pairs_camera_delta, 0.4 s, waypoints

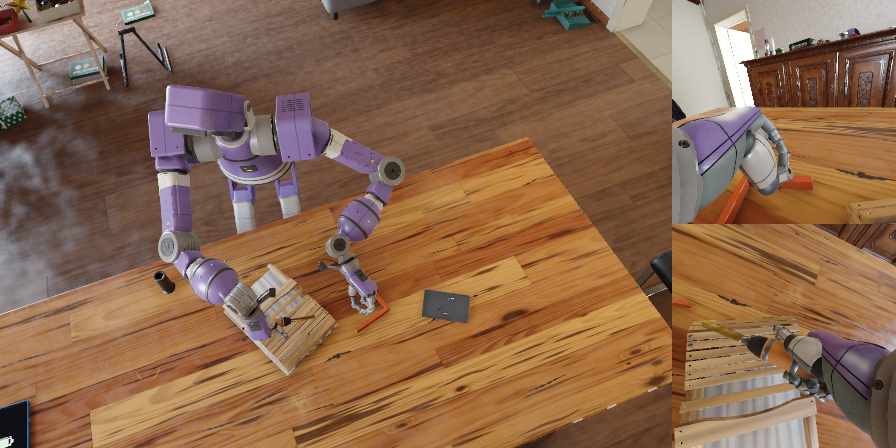R -206 296 1640, 8 -3 100, 19 98 2, 0, tips 66 96 79, 21 31 75, 5 28 62, -11 27 54. L 84 276 1669, 3 92 38, -78 -22 59, 0, tips 18 -39 106, 20 -52 108, 7 -45 63, -10 -43 56. Base. Camera 2397, -7 -53 -84

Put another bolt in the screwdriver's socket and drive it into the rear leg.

R: position x=+0 y=-1 z=-1 rotation rx=-0.2 ry=+0.1 rz=+0.0 thumb thumb_x=-2 thumb_y=+0 thumb_z=+1 index index_x=+0 index_y=+0 index_z=-5 middle middle_x=+0 middle_y=+2 middle_z=-3 ring ring_x=+0 ring_y=+3 ring_z=-3 | L: position x=-75 y=+5 z=-19 rotation rx=-4.6 ry=+18.5 rz=+17.3 grip=+1 thumb thumb_x=+0 thumb_y=-4 thumb_z=-2 index index_x=+1 index_y=+3 index_z=-2 middle middle_x=+0 middle_y=+0 middle_z=+0 ring ring_x=+0 ring_y=+0 ring_z=+0
